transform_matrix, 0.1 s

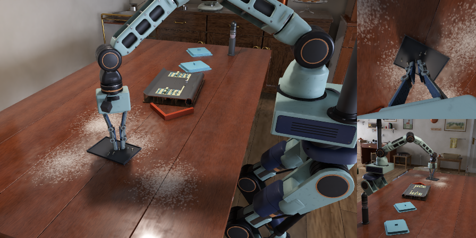R 556 258 23, -2 3 -100, 83 56 0, 10. Base. Camera 107 933 554, 30 -82 -49, -94 -34 0
matrix: -0.556 0.831 -0.018 0.556 0.830 0.557 0.028 0.258 0.034 0.001 -0.999 0.023; gripper: 0.010
base: 0.000 0.000 0.000

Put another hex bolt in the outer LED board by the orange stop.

matrix: -0.557 0.831 -0.018 0.557 0.830 0.557 0.029 0.259 0.034 0.002 -0.999 0.023; gripper: 0.005
